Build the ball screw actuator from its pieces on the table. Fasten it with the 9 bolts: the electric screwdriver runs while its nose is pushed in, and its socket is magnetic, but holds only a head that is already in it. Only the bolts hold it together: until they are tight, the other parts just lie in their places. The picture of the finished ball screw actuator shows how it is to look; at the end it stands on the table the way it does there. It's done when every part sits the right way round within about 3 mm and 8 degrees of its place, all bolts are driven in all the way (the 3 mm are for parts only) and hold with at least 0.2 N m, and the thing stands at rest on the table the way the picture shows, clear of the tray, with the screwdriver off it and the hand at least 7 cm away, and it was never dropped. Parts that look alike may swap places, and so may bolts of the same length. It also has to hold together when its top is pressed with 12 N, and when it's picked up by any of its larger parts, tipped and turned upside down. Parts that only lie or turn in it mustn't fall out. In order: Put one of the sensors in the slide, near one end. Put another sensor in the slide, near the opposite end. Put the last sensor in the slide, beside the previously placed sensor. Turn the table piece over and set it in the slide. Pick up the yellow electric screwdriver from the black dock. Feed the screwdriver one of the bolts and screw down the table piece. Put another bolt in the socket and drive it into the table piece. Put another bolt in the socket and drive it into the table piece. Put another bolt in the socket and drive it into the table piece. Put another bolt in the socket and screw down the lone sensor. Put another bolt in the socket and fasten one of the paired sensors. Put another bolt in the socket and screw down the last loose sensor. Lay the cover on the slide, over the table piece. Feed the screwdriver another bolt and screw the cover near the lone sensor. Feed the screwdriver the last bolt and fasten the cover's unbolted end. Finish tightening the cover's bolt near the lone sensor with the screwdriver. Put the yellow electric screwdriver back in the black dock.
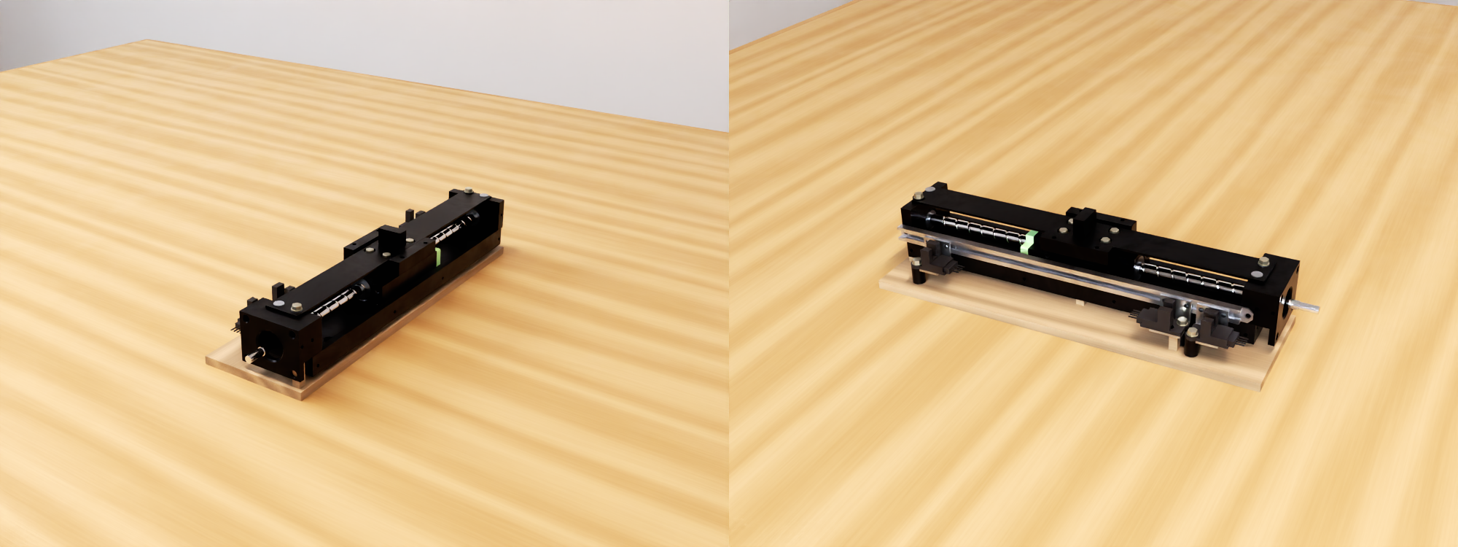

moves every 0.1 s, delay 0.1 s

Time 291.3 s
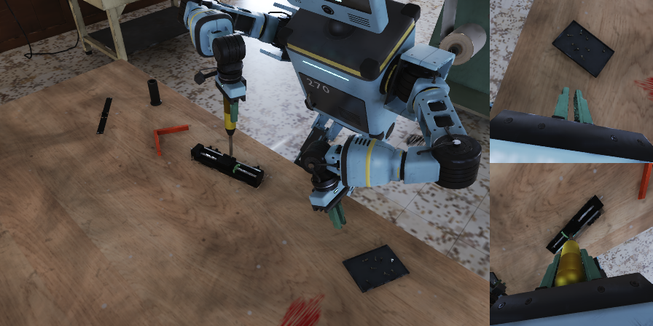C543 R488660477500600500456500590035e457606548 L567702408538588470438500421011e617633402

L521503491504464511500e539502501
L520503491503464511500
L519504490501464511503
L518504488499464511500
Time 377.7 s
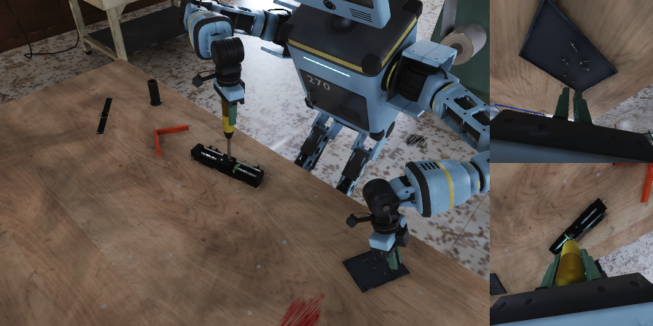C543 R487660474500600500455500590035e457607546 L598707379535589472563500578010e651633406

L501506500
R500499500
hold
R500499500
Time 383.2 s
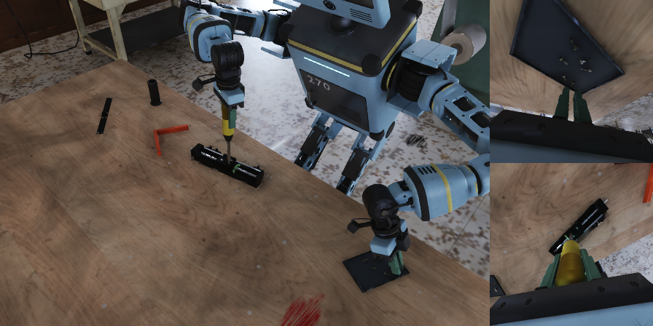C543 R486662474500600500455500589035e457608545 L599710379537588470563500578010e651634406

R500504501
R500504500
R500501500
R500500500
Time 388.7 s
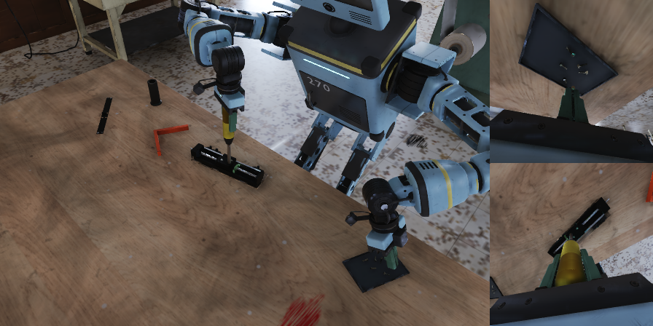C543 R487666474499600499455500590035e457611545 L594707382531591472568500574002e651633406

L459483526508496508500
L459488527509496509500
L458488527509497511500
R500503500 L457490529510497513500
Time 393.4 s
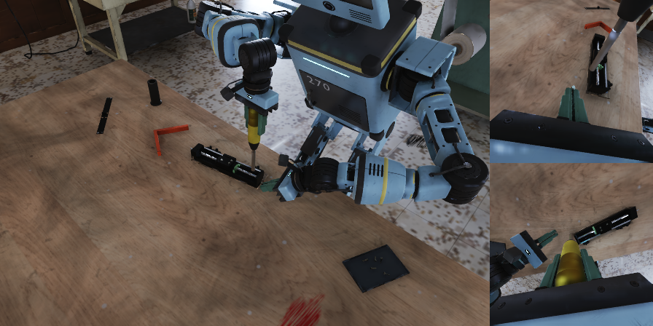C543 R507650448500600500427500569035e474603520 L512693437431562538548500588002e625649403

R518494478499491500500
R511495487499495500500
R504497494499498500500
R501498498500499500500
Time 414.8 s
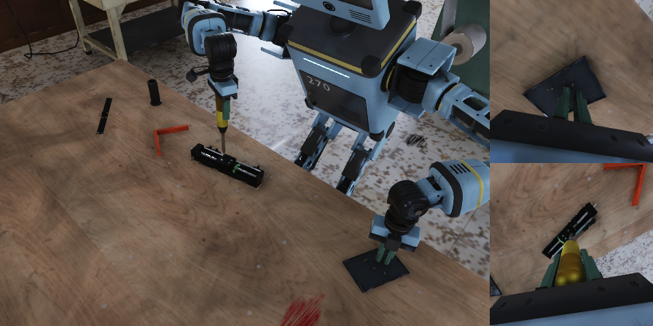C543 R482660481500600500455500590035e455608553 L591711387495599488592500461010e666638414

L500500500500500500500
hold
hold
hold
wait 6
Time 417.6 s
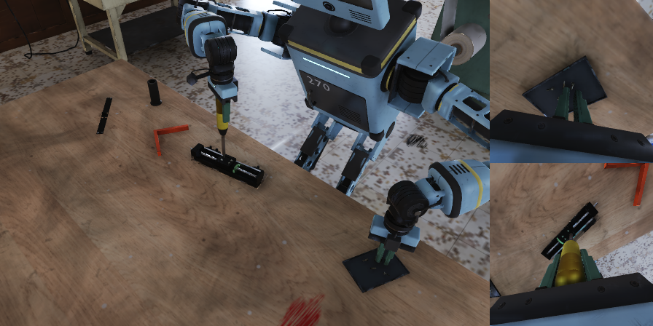C543 R482662481500600500455500590035e455609553 L591711387495599488592500461010e666638413

hold
R501499500
R501499501
R500499502
R498498501
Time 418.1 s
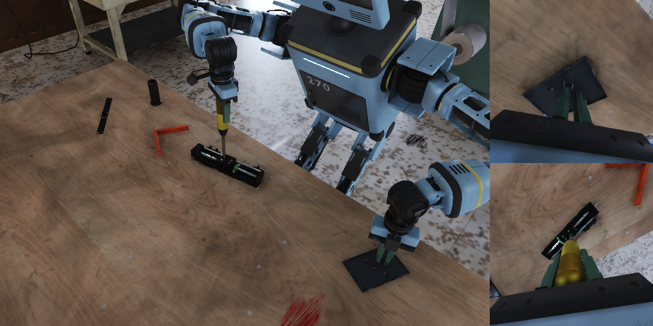C543 R482662481500600500455500589035e455609553 L591711387495599488592500461010e666638413

R498498500
R499499499
R501499498
R503499499
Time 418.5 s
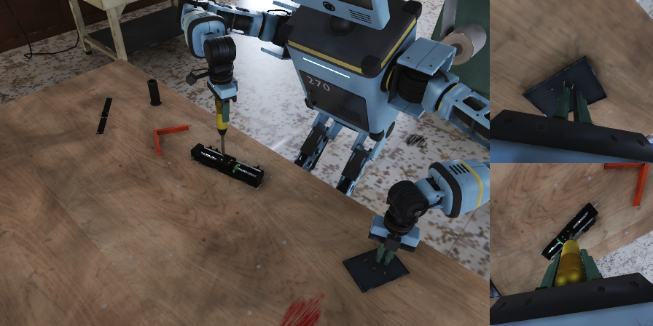C543 R481662481500600500455500590035e455609553 L591711387495599488592500461010e666638413

R503499501
R501499503
R499499502
R498499500
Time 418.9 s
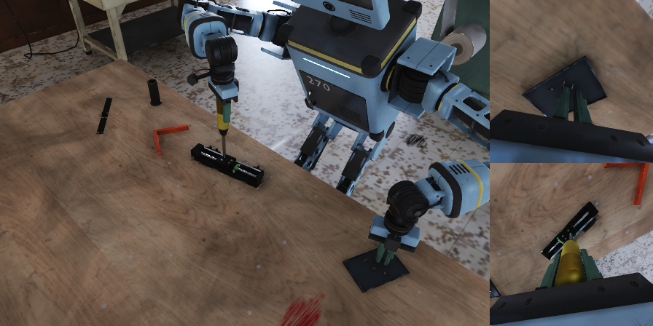C543 R482662481500600500455500590035e455609553 L591711387495599488592500461010e666638413

R498499498
R501499498
R503499499
R502499500
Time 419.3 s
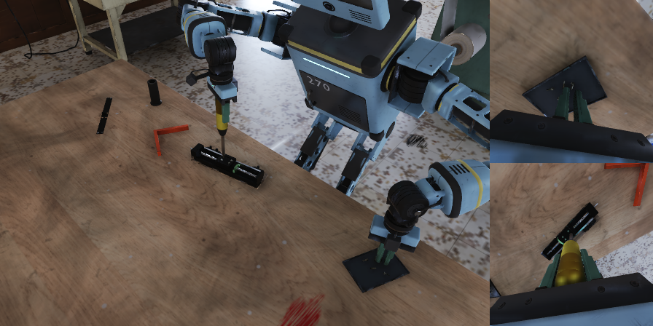C543 R482662481500600500456500590035e455609553 L591711387495599488592500461010e666638413

R500499500
R499500500
R500501500
R500501500
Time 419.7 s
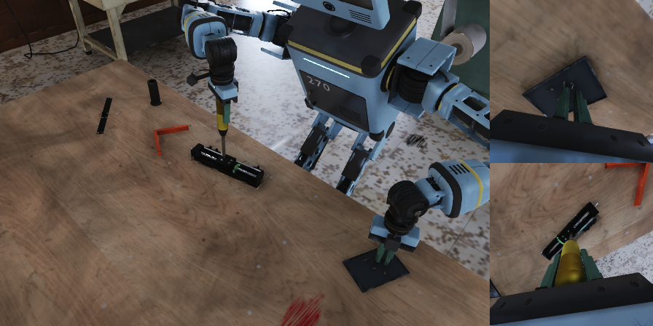C543 R482663481500600500455500590035e455610553 L591711387495599488592500461010e666638413

R500501500
R499501500
R499501500
R500501500
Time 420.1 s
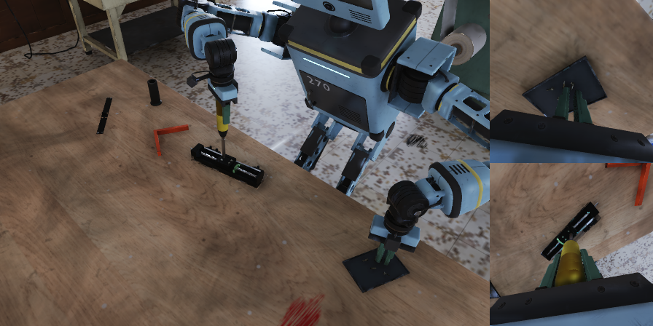C543 R482664481500600500455500589035e455610553 L591711387495599488592500461010e666638413

hold
R500500500
R500501500
R500501500
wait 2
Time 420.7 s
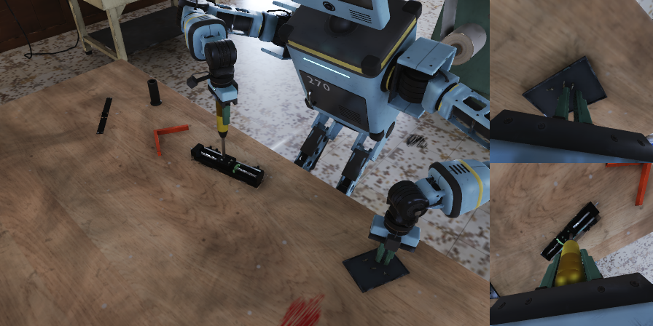C543 R482664481500600500455500590035e454610553 L591711387495599488592500461010e666638413

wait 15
R500502500
L500503501
R500503500 L500506501
R500504500 L500506500
L500505498
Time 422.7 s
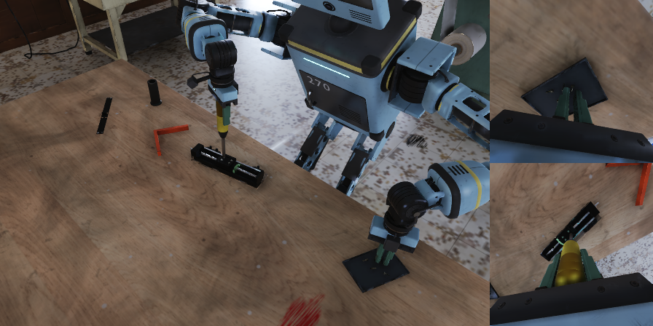C543 R482665481500600500455500590035e454611553 L591713387495599488592500461010e666638413

L500506499
L500507500
L501507500
L501507500500500499491
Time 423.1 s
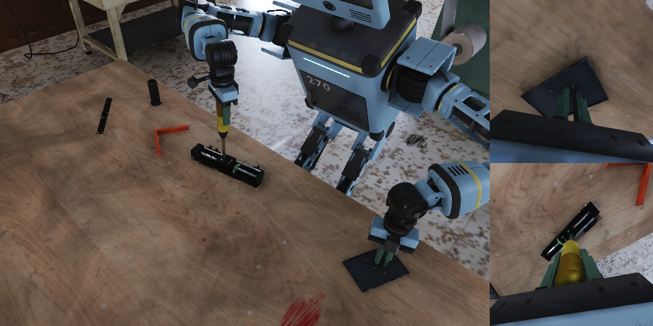C543 R482665481500600500455500590035e454611553 L591713387494599487592500461009e666638413

hold
hold
hold
hold
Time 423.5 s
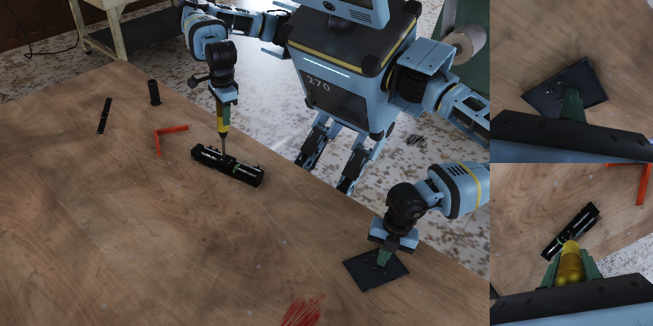C543 R482665481500600500455500590035e454611553 L591713386494599487592500461000e666638413

R500499499 L500501499500500500500
hold
hold
L500501500
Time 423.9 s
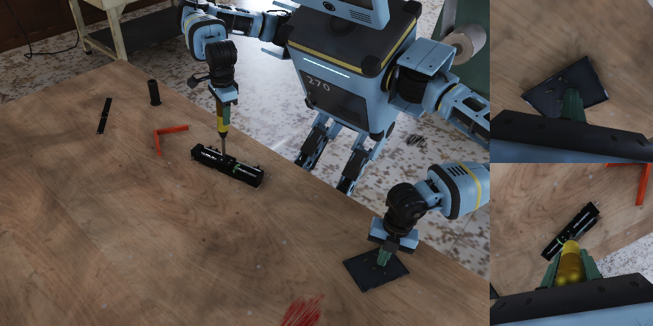C543 R482665481500600500455500590035e454611553 L591713386494599487592500461000e666638413

hold
hold
hold
hold
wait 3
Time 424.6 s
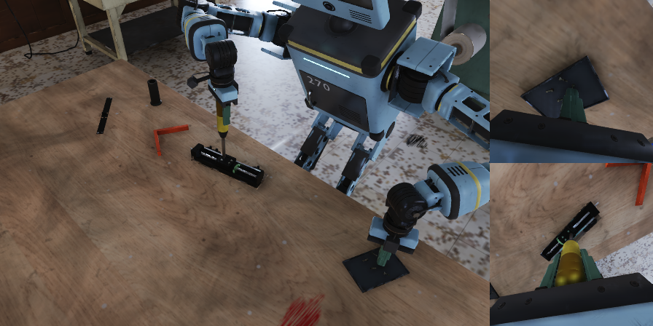C543 R482665481500600500455500590035e454611553 L591713386494599487592500461000e666638413

hold
hold
hold
hold
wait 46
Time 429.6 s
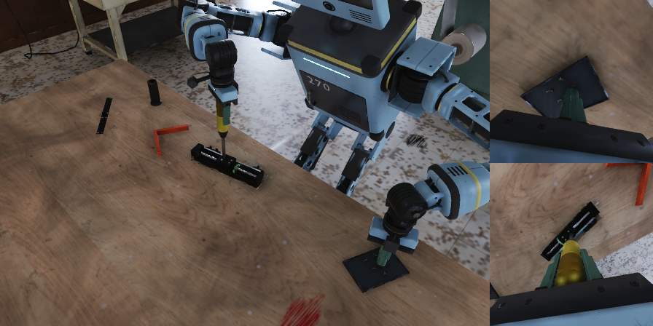C543 R482665481500600500455500590035e454611553 L591713386494599487592500461000e666638413

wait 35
L500499500500500500514
L500495501500500500510
L500493501
hold
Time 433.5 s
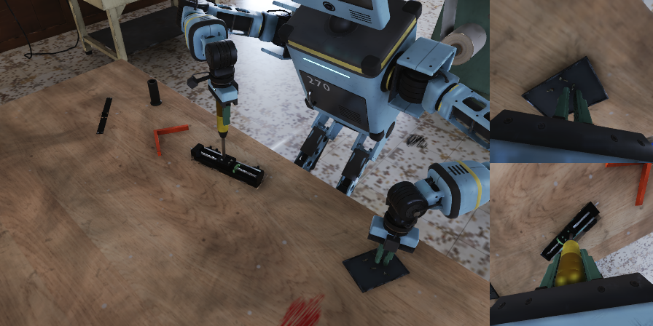C543 R482665481500600500455500590035e454611552 L591712387495599487592500461010e666638413

hold
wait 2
L500499500
hold
hold
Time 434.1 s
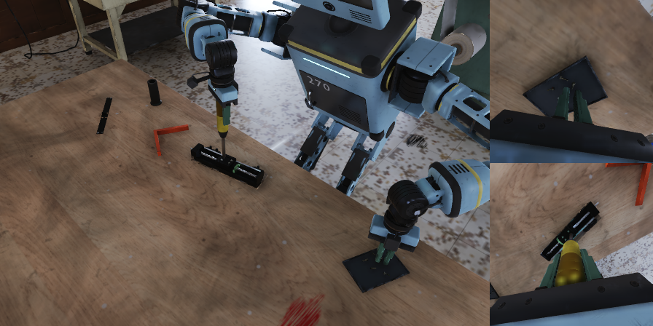C543 R482665481500600500455500590035e454611552 L591711387494599487592500461010e666638413

hold
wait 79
L500501500
R500502500 L500504500
L500507500501500499500
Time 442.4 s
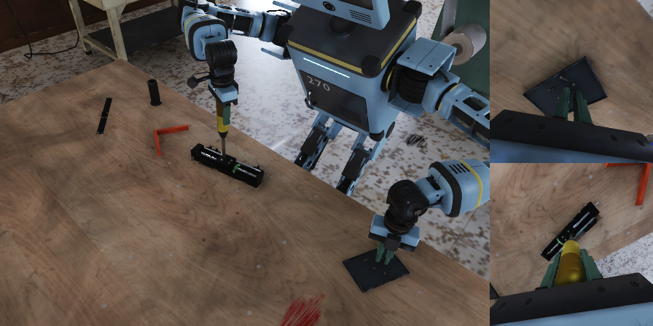C543 R482665481500600500455500590035e454611552 L591711387494599487592500461010e666638414

R500503500 L500507500
R500503499 L500505500
R500503500 L500504500
L500504500
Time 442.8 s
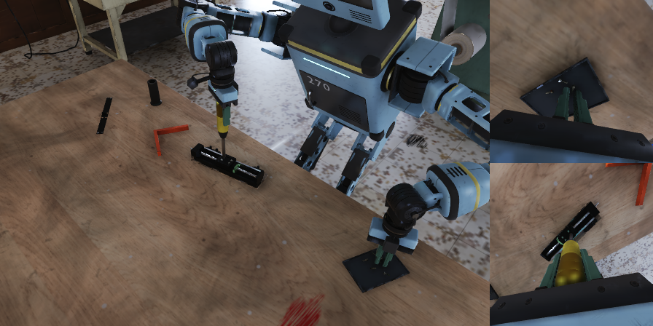C543 R482665480500600500455500590035e454611552 L591714387495599488592500461010e665639413

L500503500
hold
L500503500500500500490
hold
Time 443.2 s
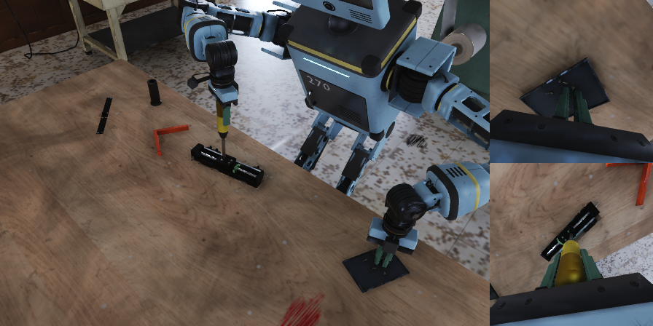C543 R482665481500600500455500590035e454611553 L591714387495599488592500461010e665639413

hold
R500502499
hold
hold
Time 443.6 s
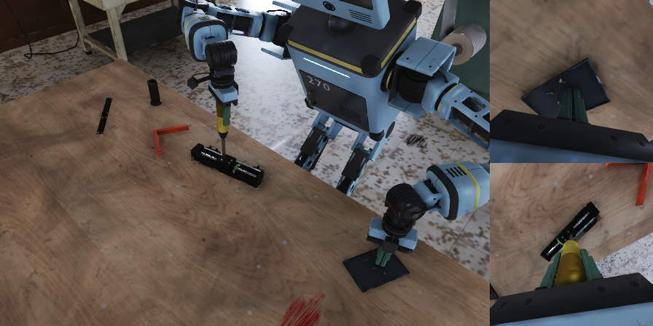C543 R482665481500600500455500590035e454611552 L591714387495599488592500461002e665639413

hold
hold
hold
hold
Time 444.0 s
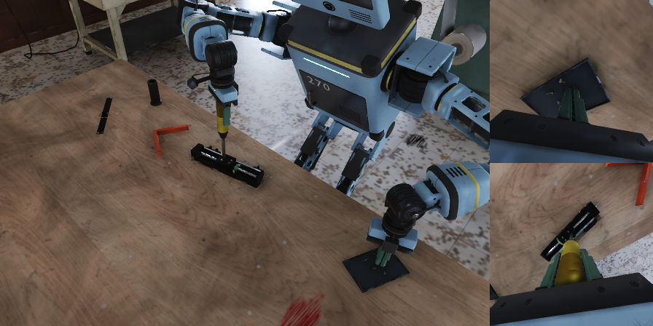C543 R482665481500600500455500590035e454611552 L591714387495599488592500461002e665639413

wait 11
R500503499 L500497500
R500505499 L499488502501499499500
R500505500 L490481508503493499500
L478481518507486498500
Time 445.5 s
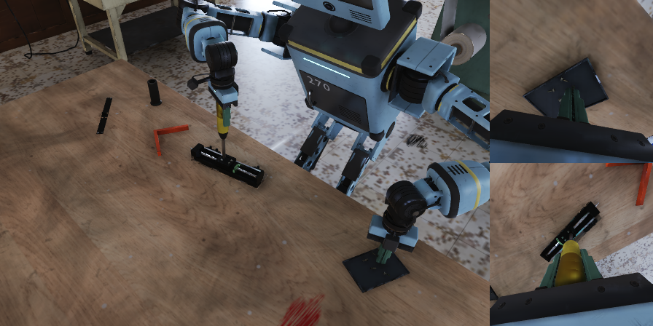C543 R482666480499600500455499590035e454611552 L590711388496599489593500463002e665638413

R500504500 L468482524511481497500
R499504500 L462483527513478497500e463499484
L460485529515477498500
L459486530517476500500
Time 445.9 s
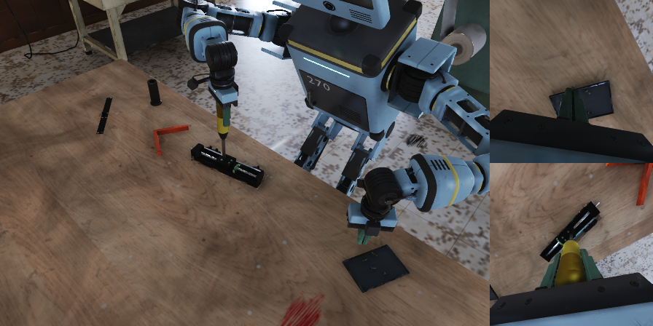C543 R482666481500600500455500589035e454611552 L576703398500600505600500492002e653638407

L457489532519476502500
L455489533521477504500
L453490532524476506500e479507496
R499503500 L452492530525476509500
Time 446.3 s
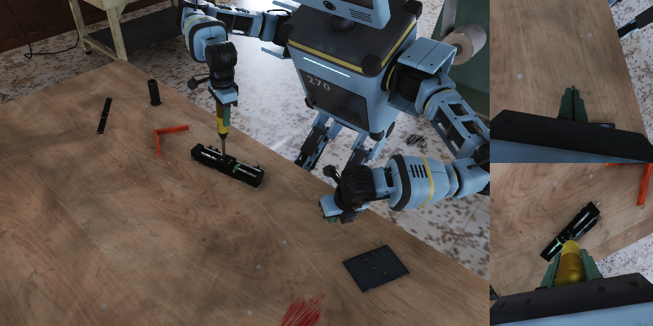C543 R482666481500600500455500589035e454611553 L557697413490594533596500528002e639641404

L451494530525476513500
R499503499 L451495530525475516500
L452496529523475518500
L453497527522476520500e505524507
